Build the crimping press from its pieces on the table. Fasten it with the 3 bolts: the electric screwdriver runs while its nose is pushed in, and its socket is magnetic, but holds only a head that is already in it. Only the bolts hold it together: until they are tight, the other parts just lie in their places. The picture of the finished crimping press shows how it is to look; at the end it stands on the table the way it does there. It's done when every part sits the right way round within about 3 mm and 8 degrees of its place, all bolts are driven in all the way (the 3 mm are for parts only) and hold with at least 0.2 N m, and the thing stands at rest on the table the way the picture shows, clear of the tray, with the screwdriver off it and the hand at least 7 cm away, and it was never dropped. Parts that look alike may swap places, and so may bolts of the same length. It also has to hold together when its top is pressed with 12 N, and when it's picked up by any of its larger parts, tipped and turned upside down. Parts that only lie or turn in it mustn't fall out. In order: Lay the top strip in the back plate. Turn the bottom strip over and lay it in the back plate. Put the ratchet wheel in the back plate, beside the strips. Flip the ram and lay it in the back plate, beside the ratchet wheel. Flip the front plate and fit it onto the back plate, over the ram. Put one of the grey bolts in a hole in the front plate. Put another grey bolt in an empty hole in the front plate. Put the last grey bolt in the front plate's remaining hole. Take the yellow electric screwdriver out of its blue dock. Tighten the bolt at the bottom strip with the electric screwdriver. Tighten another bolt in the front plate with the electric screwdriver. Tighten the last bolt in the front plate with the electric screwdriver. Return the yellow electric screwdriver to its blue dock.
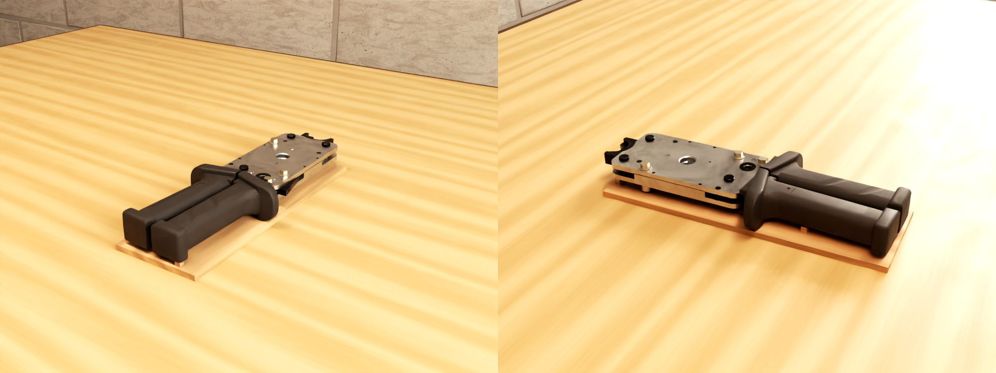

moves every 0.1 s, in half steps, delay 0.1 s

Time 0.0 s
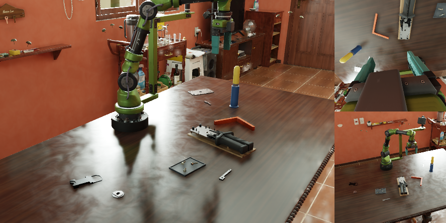C521 R558578631500600500443500418094e482536633

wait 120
R500502502500500500497
R500510510500502500500
R501520521499504498491
R501532531499508498500
R500544541499510498485
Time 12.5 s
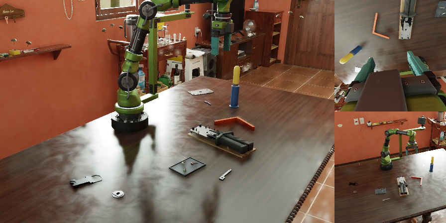C521 R558580633501600499441500419090e481536634

R500554551497512497500
R499562562497514495489
R499568570497516495500
R498572574495516495489
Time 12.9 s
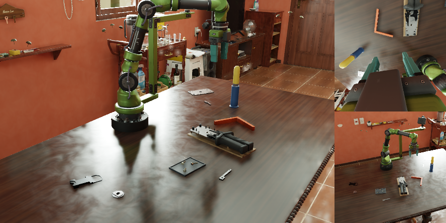C521 R558592644503600497434500425064e479536636

R500574574495516495500
R501574572497518495489
R501574572497518497500
R501574572495516497490
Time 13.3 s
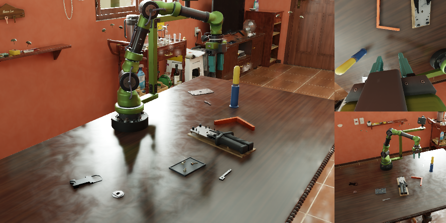C521 R558610662506600492424499435042e484537641

R499576570495516495500
R499576572495518495493e543522525
R499574572495518497500
R499572572497518497500e555534526
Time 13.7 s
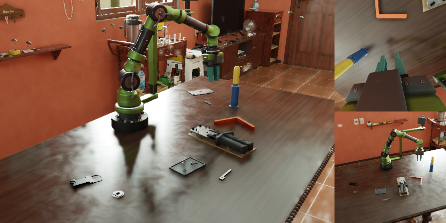C521 R558627678507599487416499445025e494543648

R499572572497516495500e560540523
R502572568495516495500e562548525
R500570568495516497500e561556529
R501564562497514497500e557558526
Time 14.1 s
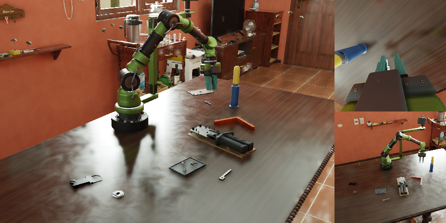C521 R558643694508598482410499456025e508553654

R502554552497512497500e548554522
R500542541499510498500e536546519
R499530531499508498500
R499520520e514524512
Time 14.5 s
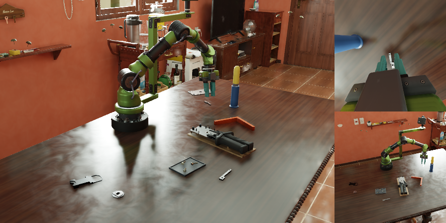C521 R558654704508597479407500464025e516564659

R500510510500502500500
hold
hold
hold
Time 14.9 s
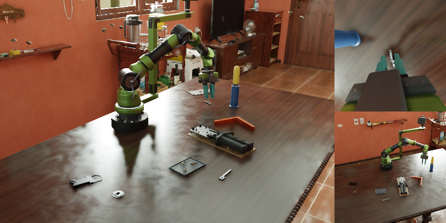C521 R558656706508597478406500466025e517565660

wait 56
R500502500
R500510498
R500520498
R499526498500502500500
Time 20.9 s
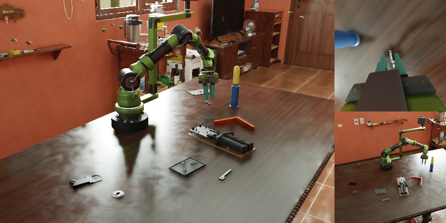C521 R558658706508597478406500466025e517566660

R496526499
R498524500
R500518500
R500510500
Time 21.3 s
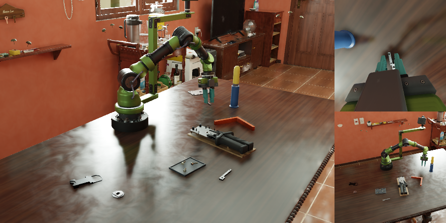C521 R558663706508597478406500467025e519568661

hold
hold
R500500500500500500475
hold
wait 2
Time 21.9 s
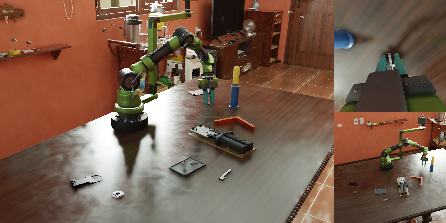C521 R558664706508597478406500467025e519569661

hold
hold
hold
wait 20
R500496500
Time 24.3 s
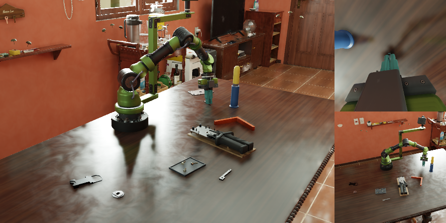C521 R558664706508597478406500467005e519569661

R500486500
R499480494
R498482473500496500500
R496486450500494500500
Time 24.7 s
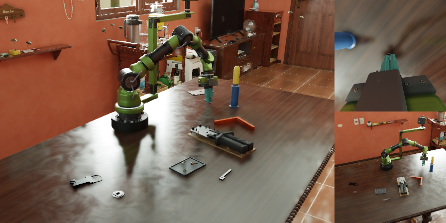C521 R558660703508597478406500465005e518565659

R495490429500492500500
R494490416500488500500
R492488405500488502500e479460433
R489486401500488502500
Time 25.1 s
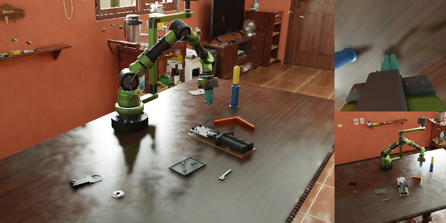C521 R557658688510597479409501459005e515559650

R490488399500486500500
R491490401498486500500
R494492400498488501500
R494492400500488500500
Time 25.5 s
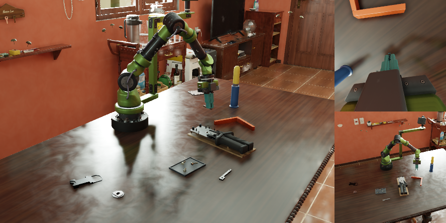C521 R554656663512597480414500449005e506549634

R494492400500486500500e461476447
R494492400500486500500
R494492400500488500500
R492494399498488500500
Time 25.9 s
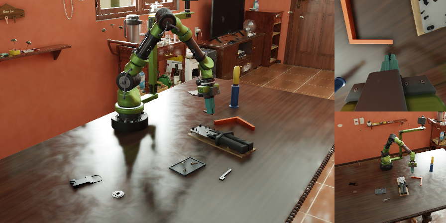C521 R553654644514597482419501441005e499545625

R492494399498488501500
R493492402500488502500
R493492412500488500500
R496494425498490500500
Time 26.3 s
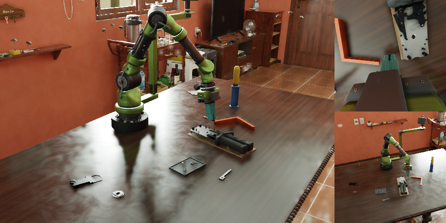C521 R551653620515597483426500433005e489541616

R498496442498492500500
R498500456500494500500
R500510475
R500516490
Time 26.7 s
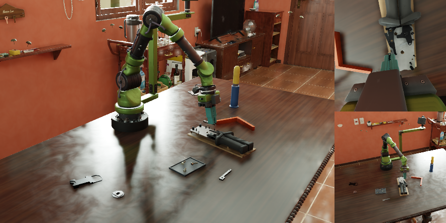C521 R551653610516597484429500430005e487542613

R500510498
hold
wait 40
R498504500
R497508497498502500500
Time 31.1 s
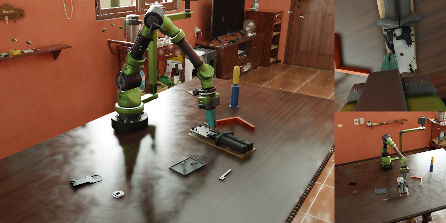C521 R551654610516597484429500430005e489542612

R499510498
R500510502
R500500500
hold
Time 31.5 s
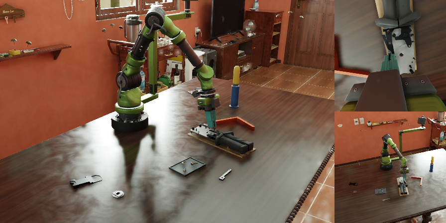C521 R551656609516597483428499430005e489542613

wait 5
R500502502
R500504502
R498504501
hold
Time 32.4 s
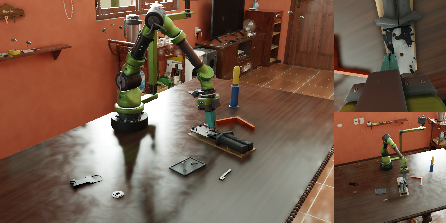C521 R550656610516597482428499430005e489542613

R498502500
hold
R499502498
hold
R500500498
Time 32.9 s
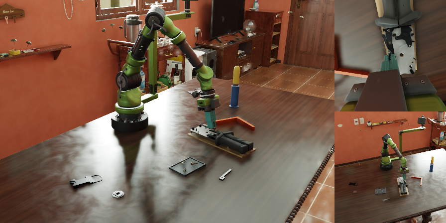C521 R550656609516597483428500430005e490542613

R502500500500500502500
hold
R501500502
R500500502
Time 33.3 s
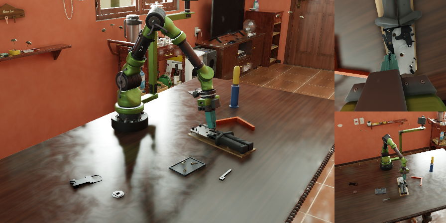C521 R551657610515597483428499430005e490543612

hold
hold
hold
R500500500
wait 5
R500504500
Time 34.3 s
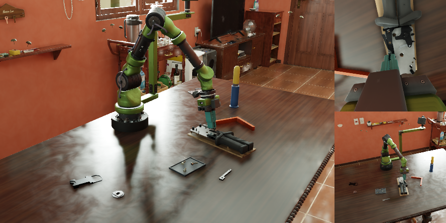C521 R550657610516597483428499430005e490543612

R498506500
R498508500
R500510502
R500510502
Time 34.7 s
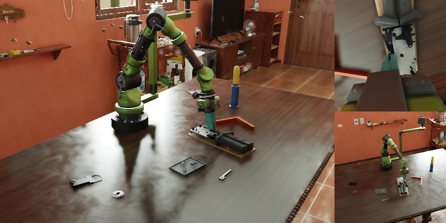C521 R550658610516597483428499430005e491543612

R500506500
R500500500
hold
hold
